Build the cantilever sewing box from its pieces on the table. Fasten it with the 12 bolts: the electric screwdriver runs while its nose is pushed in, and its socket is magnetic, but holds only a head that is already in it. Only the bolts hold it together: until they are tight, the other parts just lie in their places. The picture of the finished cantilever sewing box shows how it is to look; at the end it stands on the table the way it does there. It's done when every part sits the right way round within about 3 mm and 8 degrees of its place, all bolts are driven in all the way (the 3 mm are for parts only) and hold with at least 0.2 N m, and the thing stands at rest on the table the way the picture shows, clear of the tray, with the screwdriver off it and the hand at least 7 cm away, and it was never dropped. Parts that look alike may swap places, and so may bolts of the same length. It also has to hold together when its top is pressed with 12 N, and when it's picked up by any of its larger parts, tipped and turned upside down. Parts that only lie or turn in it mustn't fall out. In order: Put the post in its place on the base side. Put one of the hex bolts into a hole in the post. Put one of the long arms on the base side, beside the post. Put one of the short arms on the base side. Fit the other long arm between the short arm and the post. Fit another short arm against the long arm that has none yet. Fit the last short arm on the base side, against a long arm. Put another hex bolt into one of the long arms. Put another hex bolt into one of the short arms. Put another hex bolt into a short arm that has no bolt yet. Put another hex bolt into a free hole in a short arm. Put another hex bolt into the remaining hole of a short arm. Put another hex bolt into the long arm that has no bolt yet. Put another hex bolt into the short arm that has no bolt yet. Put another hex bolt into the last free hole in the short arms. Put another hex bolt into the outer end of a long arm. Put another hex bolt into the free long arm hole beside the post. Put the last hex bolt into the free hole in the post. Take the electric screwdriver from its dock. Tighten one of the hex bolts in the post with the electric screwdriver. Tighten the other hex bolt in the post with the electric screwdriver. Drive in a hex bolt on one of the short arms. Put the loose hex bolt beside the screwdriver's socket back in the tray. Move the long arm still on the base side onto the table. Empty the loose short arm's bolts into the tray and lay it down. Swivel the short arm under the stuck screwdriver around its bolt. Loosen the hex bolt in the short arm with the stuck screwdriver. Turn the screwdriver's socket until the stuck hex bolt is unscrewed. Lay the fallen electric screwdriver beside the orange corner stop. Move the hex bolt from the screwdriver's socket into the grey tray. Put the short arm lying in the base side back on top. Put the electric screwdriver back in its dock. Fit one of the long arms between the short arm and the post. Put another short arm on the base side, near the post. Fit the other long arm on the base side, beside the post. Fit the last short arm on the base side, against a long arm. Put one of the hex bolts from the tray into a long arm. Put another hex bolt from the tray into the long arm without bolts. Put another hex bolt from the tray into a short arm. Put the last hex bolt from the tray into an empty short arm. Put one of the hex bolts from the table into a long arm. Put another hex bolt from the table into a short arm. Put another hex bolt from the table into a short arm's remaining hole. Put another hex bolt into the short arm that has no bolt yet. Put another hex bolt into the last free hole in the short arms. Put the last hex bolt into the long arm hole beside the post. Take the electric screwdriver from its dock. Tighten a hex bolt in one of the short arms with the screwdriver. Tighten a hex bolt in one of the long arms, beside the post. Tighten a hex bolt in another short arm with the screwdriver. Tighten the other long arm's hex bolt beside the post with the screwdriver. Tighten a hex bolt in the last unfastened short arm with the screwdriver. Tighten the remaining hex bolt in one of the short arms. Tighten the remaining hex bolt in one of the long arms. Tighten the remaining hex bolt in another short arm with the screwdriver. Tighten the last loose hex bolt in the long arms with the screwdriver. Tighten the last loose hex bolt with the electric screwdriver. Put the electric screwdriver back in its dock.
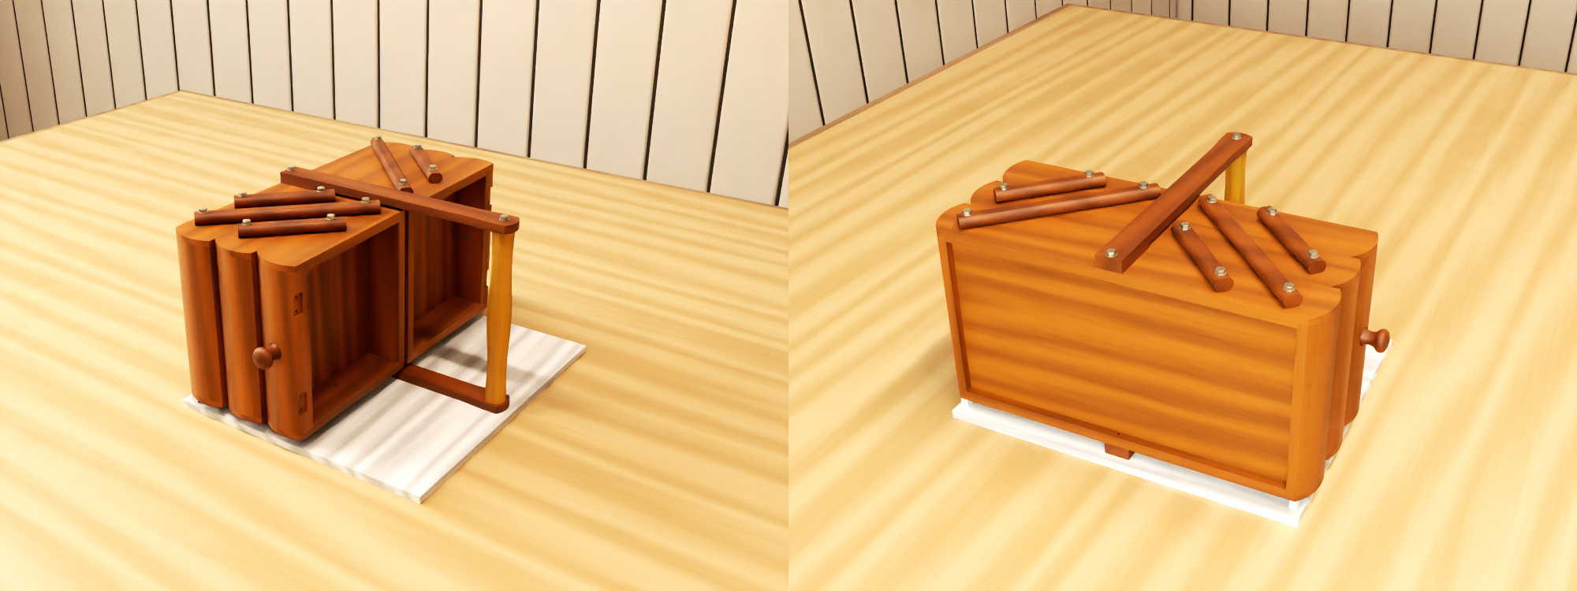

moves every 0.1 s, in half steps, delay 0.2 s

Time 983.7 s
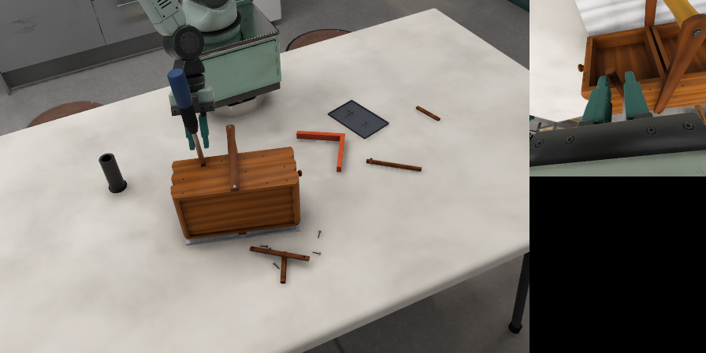C544 R447690471504590456599502513021e416565522

hold
hold
hold
Re588470492
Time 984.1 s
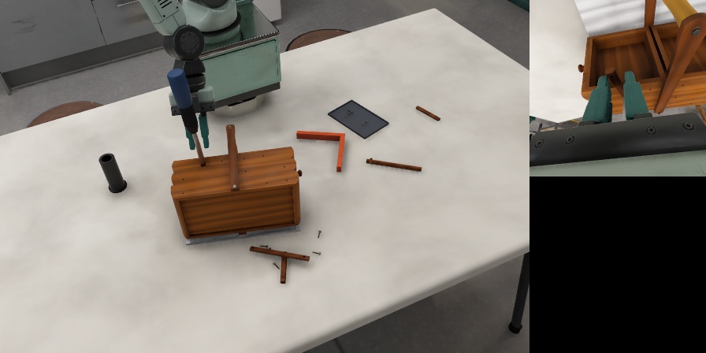C544 R447689471504590457599501512021e416565522

hold
hold
R501500501
hold
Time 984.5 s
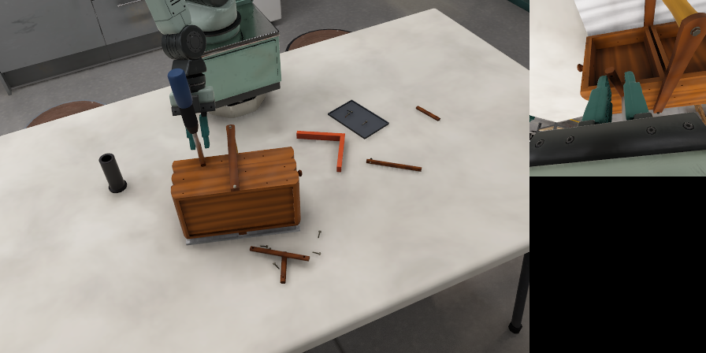C544 R448689471504590457599501512020e427561521

hold
hold
hold
R504500502500502500500
